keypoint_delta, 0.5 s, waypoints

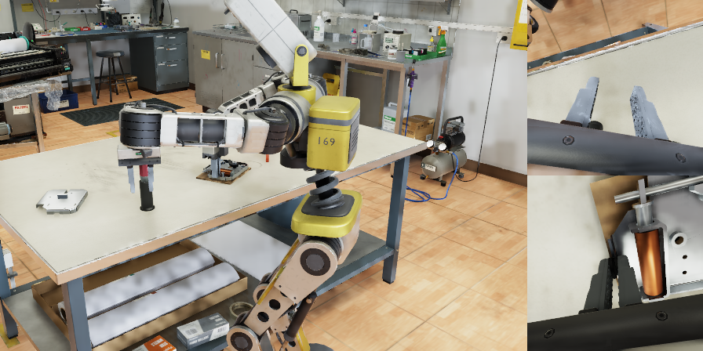R -165 698 1792, 0 100 0, 40 0 92, 8. L -330 566 1342, 0 100 0, -98 0 -22, 38. Base. Camera 730, 0 37 93, 100 -1 0

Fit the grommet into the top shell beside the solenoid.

R501505500502499508495499493 L500500500 B500500500
